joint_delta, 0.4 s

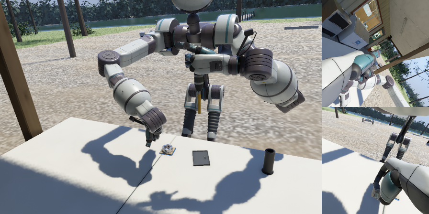R joints 107 19 -111 82 110 -98 -117, 616 -79 54, 3 -30 -95, -100 -9 -1, 0, tips 25 50 133, 28 66 135, 9 55 87. L joints 67 41 -18 97 127 -72 41, 666 151 512, -58 -82 1, -82 57 8, 0, tips 84 -118 98, 32 -44 78, 7 -44 74. Torso joints 470. Base. Camera 1448 436 675, -81 -43 -39, -43 90 -8

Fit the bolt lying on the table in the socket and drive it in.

R492524525475557530615500t500501500i500499500m500500499 L501501499500498498498500t499499500i501495495m500495495 T501 B500500500
